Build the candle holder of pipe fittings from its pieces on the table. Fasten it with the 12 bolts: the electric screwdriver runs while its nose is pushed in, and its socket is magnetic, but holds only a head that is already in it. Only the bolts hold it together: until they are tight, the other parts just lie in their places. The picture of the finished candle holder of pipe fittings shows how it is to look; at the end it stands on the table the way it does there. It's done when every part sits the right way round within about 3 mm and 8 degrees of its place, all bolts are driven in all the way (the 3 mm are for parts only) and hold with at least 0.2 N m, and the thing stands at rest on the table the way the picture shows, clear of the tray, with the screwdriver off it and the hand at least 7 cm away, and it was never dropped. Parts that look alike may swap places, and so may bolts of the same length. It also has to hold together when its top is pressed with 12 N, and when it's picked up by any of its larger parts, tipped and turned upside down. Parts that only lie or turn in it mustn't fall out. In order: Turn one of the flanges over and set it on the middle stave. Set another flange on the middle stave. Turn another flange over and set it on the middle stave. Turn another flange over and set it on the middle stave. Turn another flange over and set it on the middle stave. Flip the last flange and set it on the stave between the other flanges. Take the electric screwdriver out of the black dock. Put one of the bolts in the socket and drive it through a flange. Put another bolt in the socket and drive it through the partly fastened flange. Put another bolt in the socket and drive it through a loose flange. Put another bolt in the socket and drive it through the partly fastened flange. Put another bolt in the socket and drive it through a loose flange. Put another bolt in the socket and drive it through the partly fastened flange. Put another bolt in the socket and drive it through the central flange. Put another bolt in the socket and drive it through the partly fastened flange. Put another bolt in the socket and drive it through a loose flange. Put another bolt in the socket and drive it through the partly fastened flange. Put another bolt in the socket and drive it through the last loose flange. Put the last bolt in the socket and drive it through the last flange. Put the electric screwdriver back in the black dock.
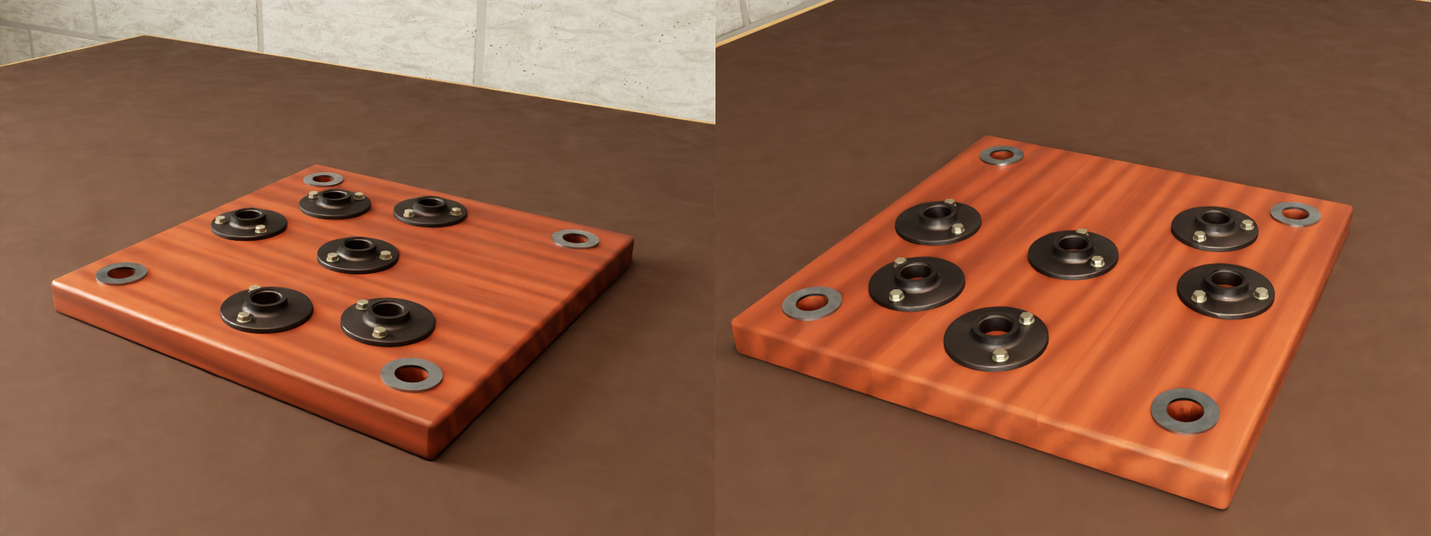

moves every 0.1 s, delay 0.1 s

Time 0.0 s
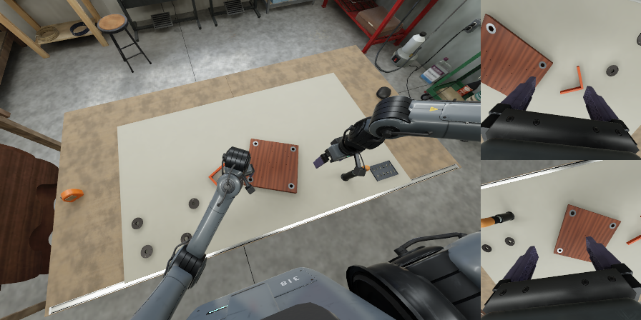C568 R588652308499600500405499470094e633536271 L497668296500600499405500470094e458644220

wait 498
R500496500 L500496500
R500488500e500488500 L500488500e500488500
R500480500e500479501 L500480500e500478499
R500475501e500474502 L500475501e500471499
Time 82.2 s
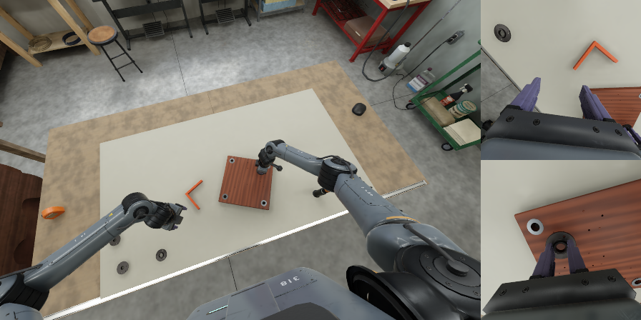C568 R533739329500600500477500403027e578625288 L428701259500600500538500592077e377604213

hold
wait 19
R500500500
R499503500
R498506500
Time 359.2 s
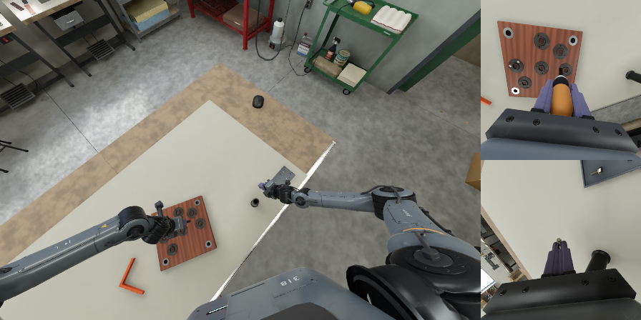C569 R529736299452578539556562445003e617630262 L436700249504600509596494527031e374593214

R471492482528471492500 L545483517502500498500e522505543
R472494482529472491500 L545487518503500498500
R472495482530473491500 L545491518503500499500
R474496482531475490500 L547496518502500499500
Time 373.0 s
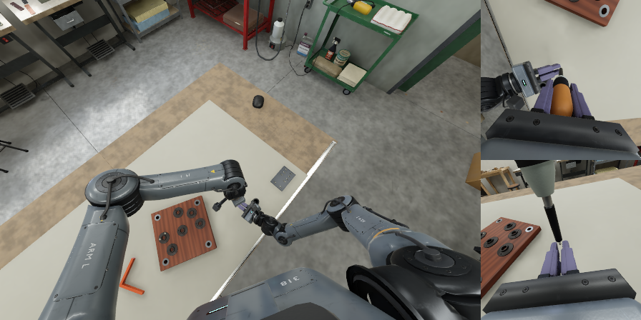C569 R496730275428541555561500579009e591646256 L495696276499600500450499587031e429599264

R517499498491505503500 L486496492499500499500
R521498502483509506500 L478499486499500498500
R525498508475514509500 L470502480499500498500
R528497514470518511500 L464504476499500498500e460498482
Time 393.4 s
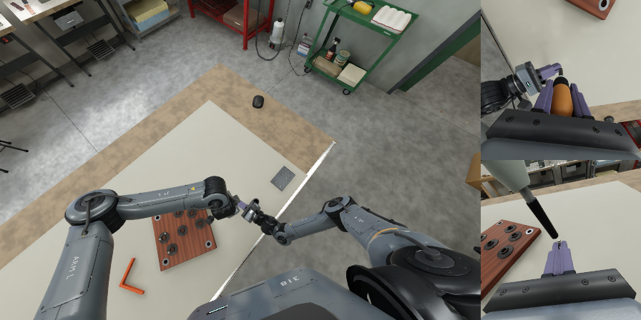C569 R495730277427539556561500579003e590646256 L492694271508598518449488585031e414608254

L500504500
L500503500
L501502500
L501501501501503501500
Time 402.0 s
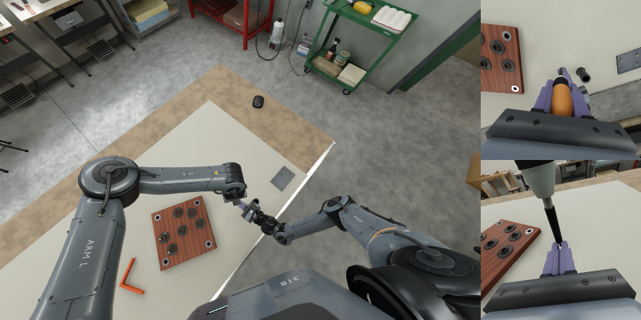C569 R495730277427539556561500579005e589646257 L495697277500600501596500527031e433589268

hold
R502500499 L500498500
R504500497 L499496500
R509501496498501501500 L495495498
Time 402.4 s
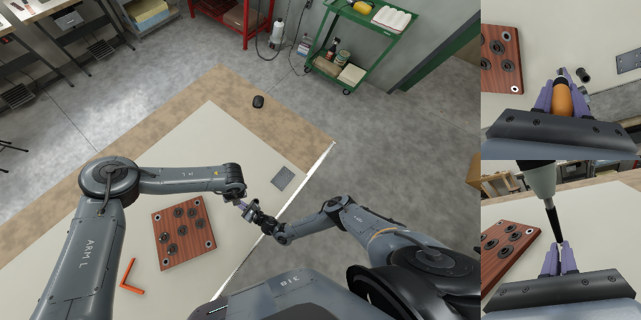C569 R496730276427539556561500579009e589646257 L495697277500600502596500527031e433589268

R514502498494503503500 L490494494499500499500
R519501503486507505500 L480497489
R524500509478511508500 L471501485498500498500
R527499517472515510500 L464504480498500498500
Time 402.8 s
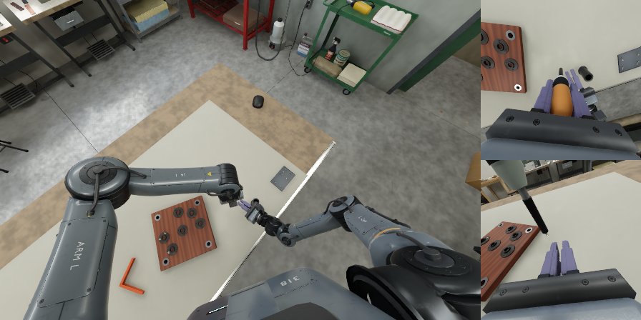C569 R502731276428542556565511575009e595645257 L490695274501600501596499527031e427587267

R528498522467519512500 L460506477498500498500
R529498524465522512500 L458507476498500497500e457497478
R529499523466524511500 L457507476498500497500
R528501522467526511500 L457507477498500498500
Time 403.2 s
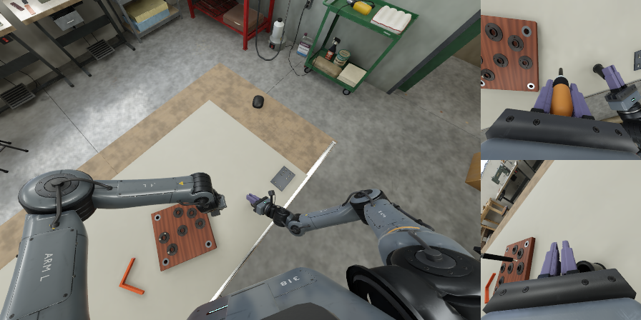C568 R512730283434554552575548546009e609636261 L476697266504600498596496527031e409587259

R528504521468528510500e519481507 L458508477498500498500e456506461
R529507522469529509500 L457508476498500497500e456510453
R528509523470530509500 L456508475498500497500e459507449
R529511522471532508500 L456508475498500498500e464505448
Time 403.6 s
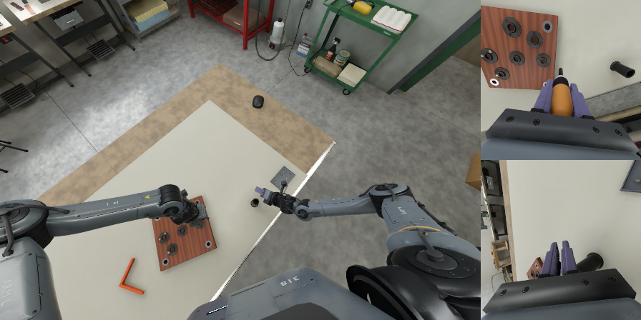C568 R527732294445571544569568477009e618628264 L454701254509599495596493527031e389588242

R530511522472533507500 L457508476498500498500e470504448
R530510522473534506500 L458509477498500497500
R530510524475536505500 L458509477498500497500
R528511524477537504500 L457508476498500498500e484497453
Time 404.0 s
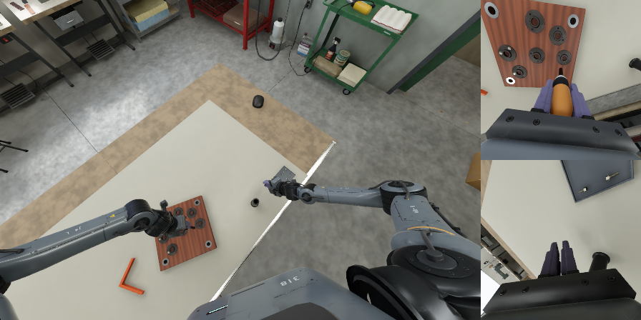C569 R540736304457583536536552422009e622624265 L435705243513599492596490528031e375589219

R528511523477537503500 L456508475498500498500
R528511521479537502500 L458509476498499498500
R528511521481538501500 L463509480499500498500
R526513519484536500500 L469511482499500498500
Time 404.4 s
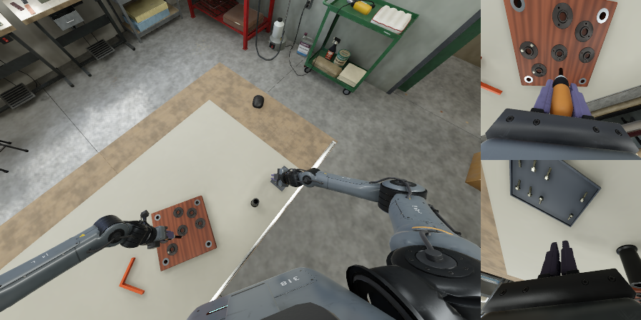C569 R551741313468591527489525404009e620625266 L418709233516598490595488528031e370588201

R524515518486533499500 L473513485499500499500e499503484
R519516515489527499500 L479513489
R515516513493521499500 L484512491499500499500
R511513508495515499500 L489508494
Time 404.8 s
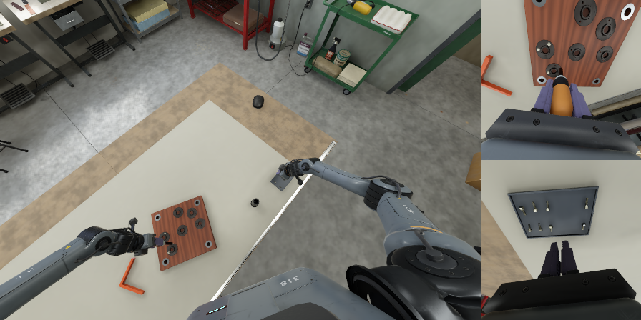C569 R563748322481597518438502422009e612630268 L404715225518598488595486528031e369588193

R506509504497509499500 L493504496
R503505502499504499500 L497502498
R501502500
L500499500
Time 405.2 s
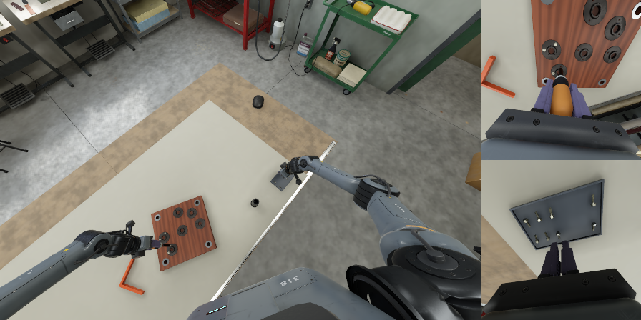C568 R566752324485598515426499432009e607632269 L401718223519597487595485528031e369589193

hold
hold
hold
hold
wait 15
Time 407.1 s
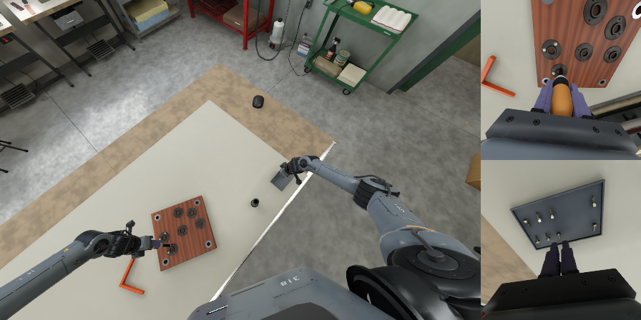C568 R566752325485598515426500432009e607632269 L401718223519597487595485528031e369589193

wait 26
R500502500 L501502500
R500504500500499500500 L502505500
R499506500 L502506500
R499507500 L500505501
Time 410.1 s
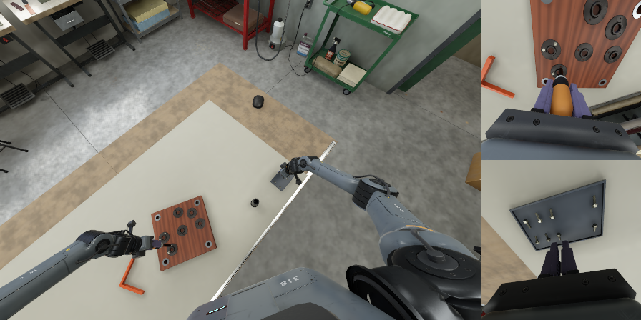C568 R566753325485598515427500432009e607633269 L401719223519597487595485528031e370590194

R499507500 L499503500
R499505501 L500502500
R500504501 L500502500
R500504500 L499502501
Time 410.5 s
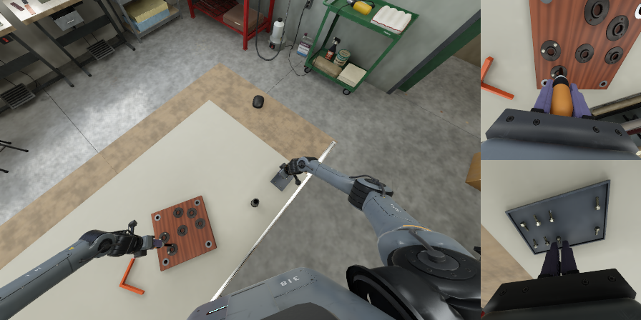C568 R566756325485598515427500432009e604634269 L401721223519597487595485528031e370591195

R500503500
R499502500 L500499500501500501500
R500502499 L502499498503500503500
R500502499 L505498496504500506500
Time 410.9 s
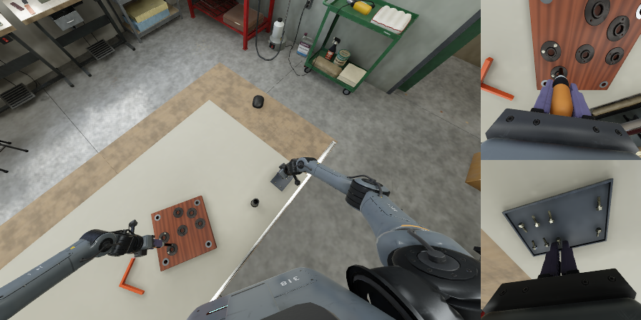C568 R566757325485598515427500432009e603635269 L401722223519597488595485528031e370591195

R500502499 L508498495505500508500
L509499494506500508500
L509499493506500508500
L509499493506500508500
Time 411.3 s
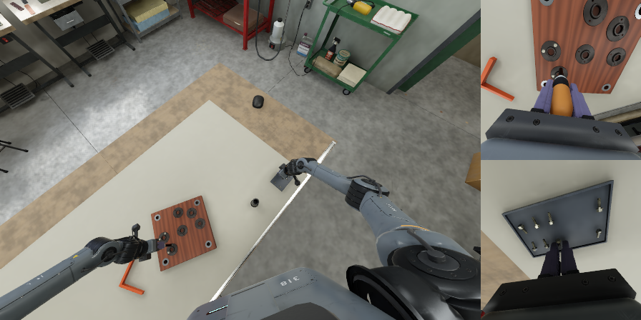C568 R566758324485598515427500432009e602635269 L404721222510599494596492527031e370591191

L507499495505500506500
L503499498
hold
L500499500
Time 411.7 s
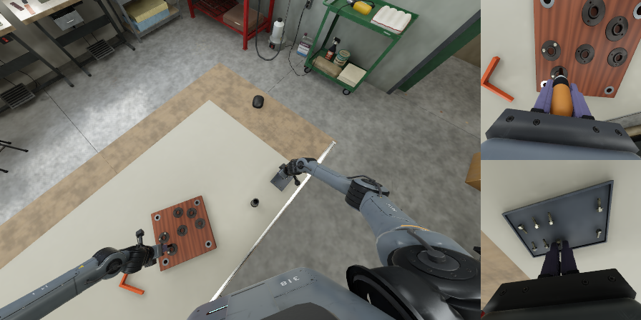C569 R566758324485598515427500432009e602635269 L407721219499600501596500527031e370591189

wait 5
R499501500500500500491
L500501500
L500503500
L500504500
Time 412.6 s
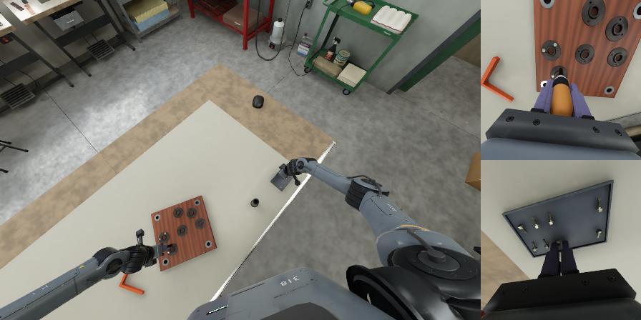C568 R566758324486598515427500432009e602635269 L407721219500600501596500527031e370592189

L500504500
L501505500
L501505500
hold
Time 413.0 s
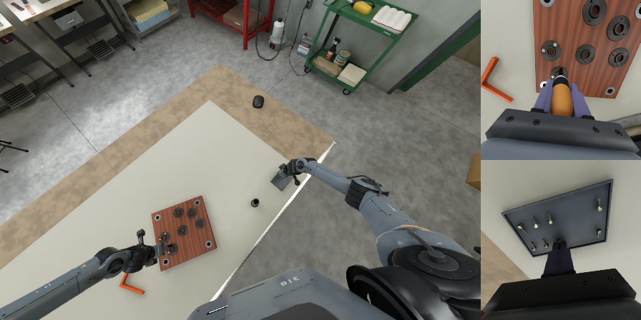C568 R566758324486598515427500432003e602635269 L407723219500600501596500527031e370592190

Le501505497
Re500499502 L501504500
hold
R501499500 L500505500
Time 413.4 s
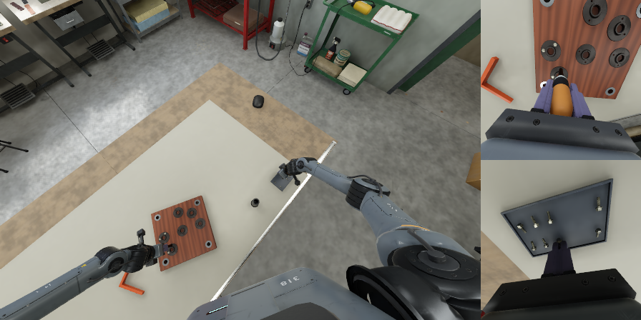C568 R566757325486598515427500432003e603634270 L408722219499600501596500527031e370593189

R501496500 L501505500
R502491500 L501505500
R502486500 L501506500
R501484500
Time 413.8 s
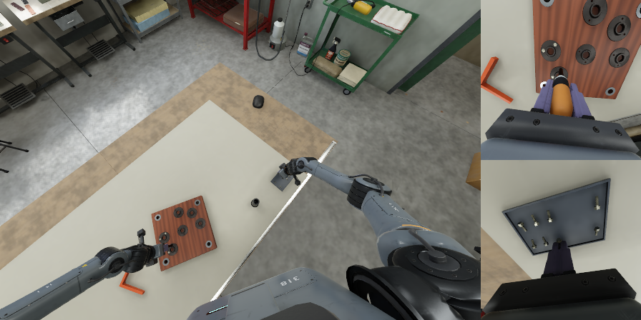C569 R565757325485598515427500432003e604633269 L407723219500600501596500527031e370593189

R500484500 L501506500
R500487500
R502490500
hold
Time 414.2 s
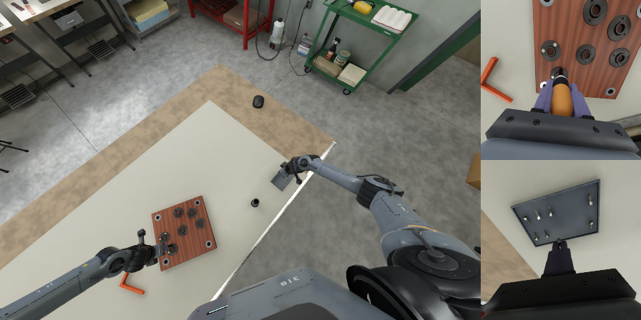C568 R565750324485598515427500432003e610631269 L407723219500600501596500527031e370593190

hold
R500500500
hold
hold
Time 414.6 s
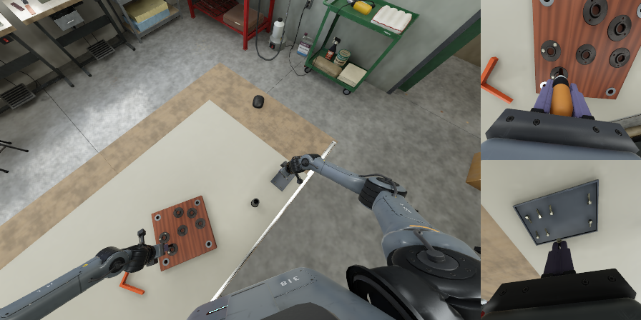C569 R565748324485598515427500432003e611630269 L407724219500600501596500527031e370593190

hold
hold
hold
hold
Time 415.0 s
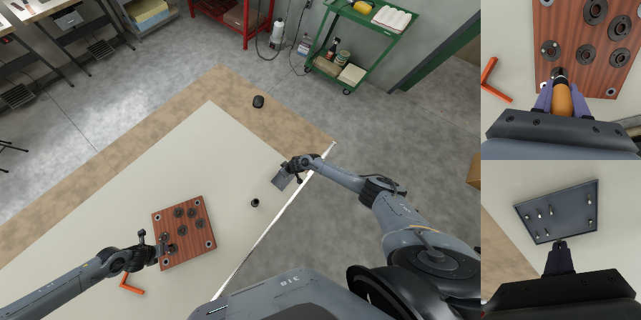C569 R565748324485598515427500432003e611630269 L408724219499600501596500527031e370594190

hold
hold
hold
hold
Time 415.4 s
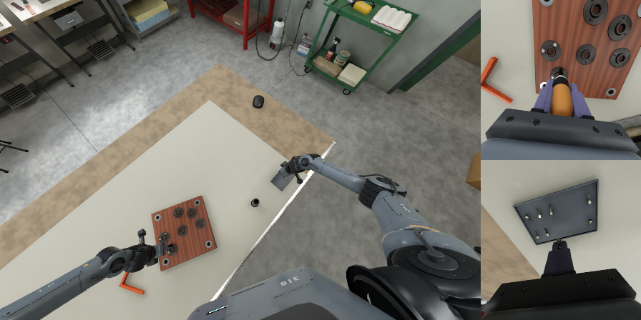C569 R565748324485598515427500432003e611630269 L408724219499600501596500527031e370594190

hold
hold
hold
hold
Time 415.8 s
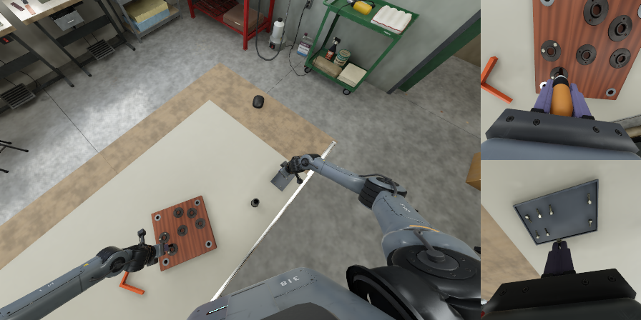C568 R565748324485598515427500432003e611630269 L408724219499600501596500528031e370594190

hold
hold
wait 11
R499499498501497500500 L500501500
R495498496503492500500 L501498500
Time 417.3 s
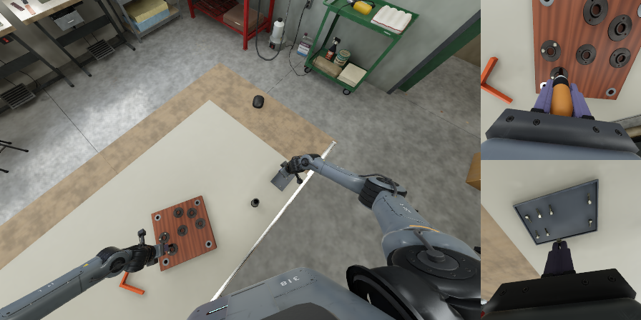C568 R565748324485598515427500432003e611630269 L408724219499600501596500527031e370594190

R488496491506483501500 L503493501
R480494487509474502500 L507487504
R475493483513467501500 L515480509501500498500
R469491481516462500500 L522477513
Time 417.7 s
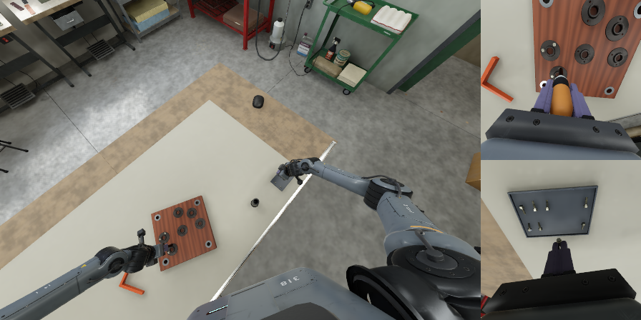C569 R560746321480596519446506416003e614628268 L409721220500600501596500527031e370592189

R468490479518461500500 L530477518502500499500
R469489480520461499500 L538478524503500499500
R469490479522461498500e504496500 L542479524502500499500
R468490478524462497500 L543478526503500499500
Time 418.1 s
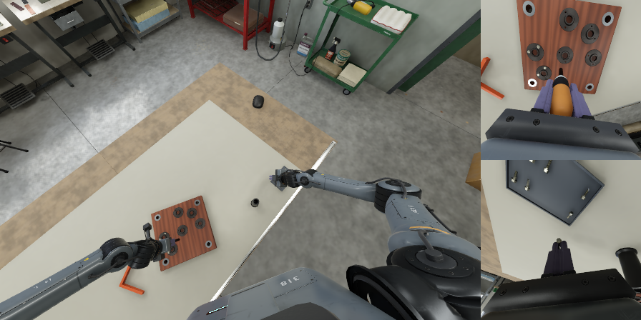C568 R547742312466590529502531405003e618626266 L422711228502600504596497527031e370592193

R468490479525464495500 L542478527503500499500
R468490479526465494500 L542478525502500499500
R468490480527466494500 L541478525502500498500
R468490479529467493500 L540479525503500498500e520507547
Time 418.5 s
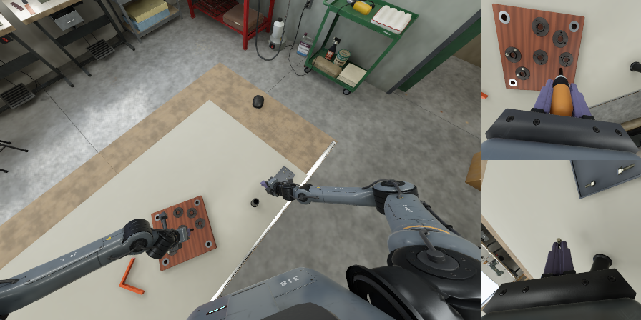C569 R533737302453580538551560438003e617627266 L441701239503600508596495527031e375598209

R468490478530468492500e485511500 L541481525503500499500
R469490479531470491500 L542484526503500499500
R469492480533472490500 L545489527503500498500
R469496477534473489500 L546495526502500499500
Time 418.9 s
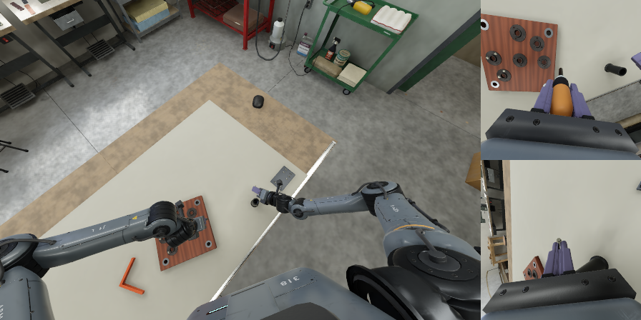C569 R519733293441567546575566500003e611631266 L459693251506599513596491527031e385600230

R469497476535474488500 L545497526503500499500
R469498478535476488500 L544498528503500498500
R469499479533479489500 L540499526503500498500
R474499481530483489500e468516491 L536499523503500499500
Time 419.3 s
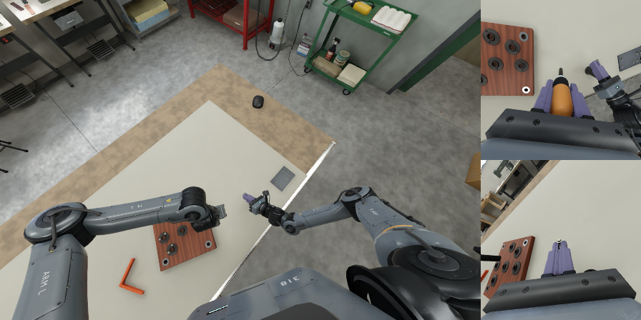C568 R505731283432551552573536559003e599640263 L479692262508598517596488526031e402605247

R481499486523488492500 L527499517502500499500
R488499492515493495500 L518499511
R494499496508496497500 L509499505
R498500498
